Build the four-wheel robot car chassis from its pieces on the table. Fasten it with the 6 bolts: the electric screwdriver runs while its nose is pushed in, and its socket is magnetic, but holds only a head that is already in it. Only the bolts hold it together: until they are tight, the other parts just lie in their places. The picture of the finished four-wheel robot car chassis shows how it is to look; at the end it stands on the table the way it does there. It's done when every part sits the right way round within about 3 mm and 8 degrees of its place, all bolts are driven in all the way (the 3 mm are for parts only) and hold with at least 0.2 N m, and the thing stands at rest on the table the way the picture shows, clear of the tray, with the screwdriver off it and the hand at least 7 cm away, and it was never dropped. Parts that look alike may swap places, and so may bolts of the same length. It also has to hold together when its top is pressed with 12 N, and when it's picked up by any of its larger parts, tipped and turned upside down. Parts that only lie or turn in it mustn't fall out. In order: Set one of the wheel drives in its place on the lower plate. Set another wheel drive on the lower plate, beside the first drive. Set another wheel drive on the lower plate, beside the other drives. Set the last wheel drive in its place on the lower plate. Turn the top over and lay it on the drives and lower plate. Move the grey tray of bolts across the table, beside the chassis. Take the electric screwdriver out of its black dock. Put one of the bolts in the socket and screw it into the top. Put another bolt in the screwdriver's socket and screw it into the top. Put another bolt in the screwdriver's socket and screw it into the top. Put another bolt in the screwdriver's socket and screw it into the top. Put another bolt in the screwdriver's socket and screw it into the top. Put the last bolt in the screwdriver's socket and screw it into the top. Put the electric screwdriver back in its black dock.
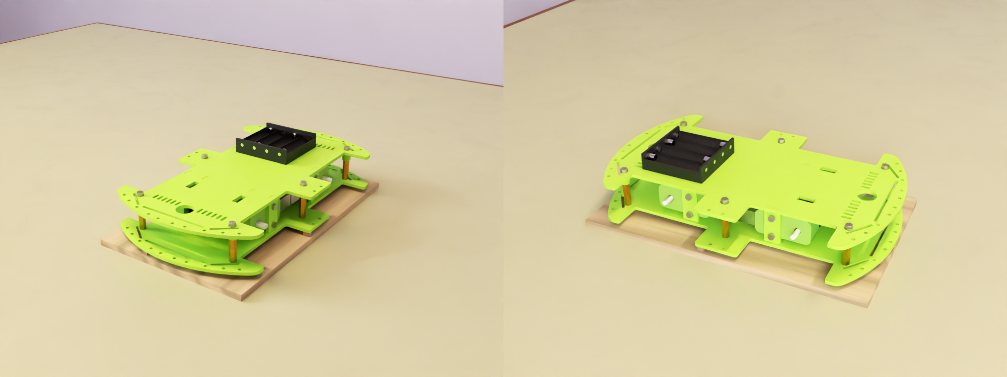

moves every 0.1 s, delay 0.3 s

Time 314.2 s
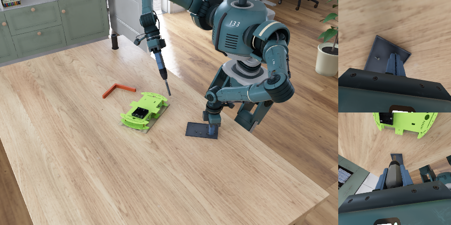C538 R495688577526587458517539591031e481624673 L550752536500600501509501400003e597659491

L500499500
L500495500
L498491500
L497489500
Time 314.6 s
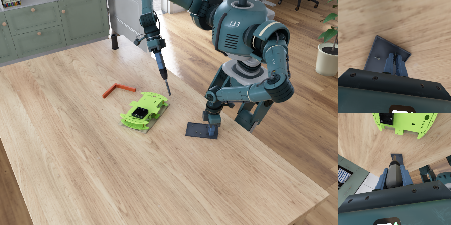C538 R495688577526587458517539591031e481624673 L550752536500600501509501400010e597659491

L496491500
L497494500
L499498500
hold
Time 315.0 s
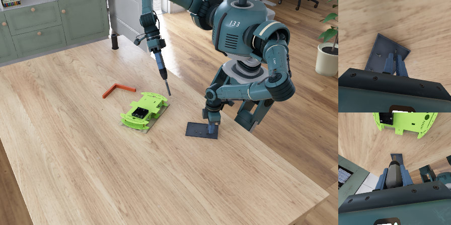C538 R495688577526587458517539591031e481624673 L549748536500600501509501400010e598658491

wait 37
L501501500
L501503500500501500500
L502505500
L502507499499501500500
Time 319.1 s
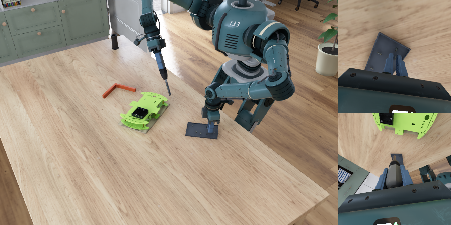C538 R495688577526587458517539591031e481624673 L548747536500600501509501400010e598657491

L502508499
L502508500
L501507500
L500505500
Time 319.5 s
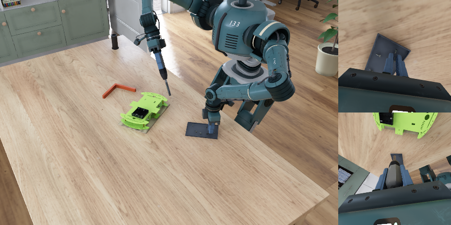C538 R495688577526587458517539591031e481624673 L549749536500600500507500400010e598658491

L500503500
L500503500500500500490
hold
hold
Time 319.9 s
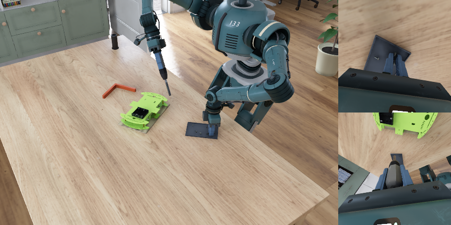C538 R495688577526587458517539591031e481624673 L550752536500600500507500400010e597660491

hold
hold
hold
L500503499500500500500
